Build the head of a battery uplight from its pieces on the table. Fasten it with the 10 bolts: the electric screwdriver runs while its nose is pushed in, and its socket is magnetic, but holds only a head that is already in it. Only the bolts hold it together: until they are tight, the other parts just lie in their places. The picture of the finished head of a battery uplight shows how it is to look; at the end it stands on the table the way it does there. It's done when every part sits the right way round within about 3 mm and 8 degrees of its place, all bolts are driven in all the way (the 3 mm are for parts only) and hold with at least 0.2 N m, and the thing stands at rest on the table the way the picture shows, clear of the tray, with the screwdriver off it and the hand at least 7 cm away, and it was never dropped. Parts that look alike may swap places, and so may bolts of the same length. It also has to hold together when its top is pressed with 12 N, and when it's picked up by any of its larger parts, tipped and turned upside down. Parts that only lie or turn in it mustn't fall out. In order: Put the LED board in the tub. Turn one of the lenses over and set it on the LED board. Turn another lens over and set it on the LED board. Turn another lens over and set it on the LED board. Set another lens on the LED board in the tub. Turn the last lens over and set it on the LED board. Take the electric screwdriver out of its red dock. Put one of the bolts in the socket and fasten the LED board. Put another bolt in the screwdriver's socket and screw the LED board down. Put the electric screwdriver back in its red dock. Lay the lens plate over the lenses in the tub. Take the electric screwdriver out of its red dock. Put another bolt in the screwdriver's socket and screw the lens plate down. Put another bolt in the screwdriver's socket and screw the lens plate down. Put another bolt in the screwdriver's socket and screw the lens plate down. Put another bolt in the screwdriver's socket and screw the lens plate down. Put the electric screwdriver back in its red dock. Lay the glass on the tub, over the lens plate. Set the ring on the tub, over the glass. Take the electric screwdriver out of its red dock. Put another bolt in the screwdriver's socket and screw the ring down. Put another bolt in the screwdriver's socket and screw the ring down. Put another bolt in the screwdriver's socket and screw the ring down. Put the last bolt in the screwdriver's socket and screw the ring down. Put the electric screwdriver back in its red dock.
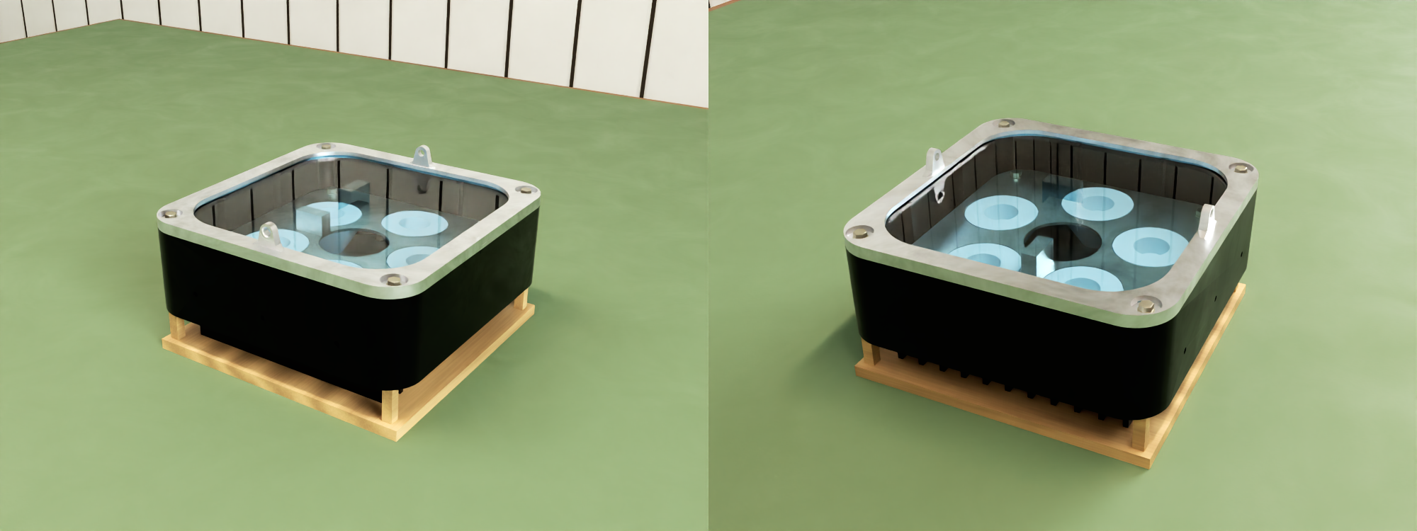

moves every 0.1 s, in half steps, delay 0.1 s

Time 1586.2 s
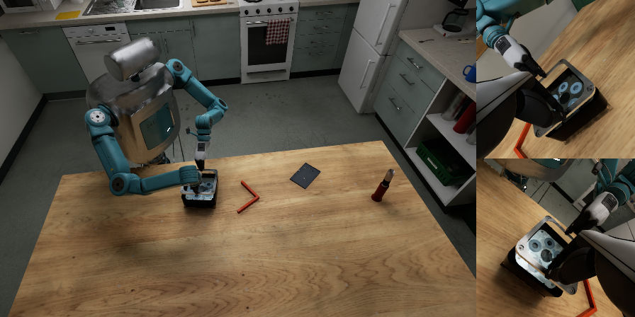C548 R447752428500599487506513599000t515540625i516554626m507545563e381720414 L448757464500599487507513599000t515461624i516447626m506455563e465740559

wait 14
R500502502 L500502500
R498504501498500500500t500510497 L500506502498500500500
R497506503496500499500i502489496 L500512502
R499508504496500499500 L497514503496500499500
R500510502 L498516501
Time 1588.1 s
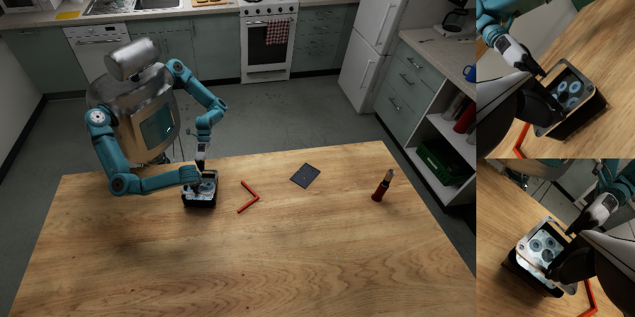C548 R446753429501599486506514599000t515539625i516553626m507545563e381720414 L448758465500599486507514599000t515461624i516447626m506455563e464741560

R500512502498500501500 L500514502498500500500
R500510500 L500510500
R500506500 L500506500
hold
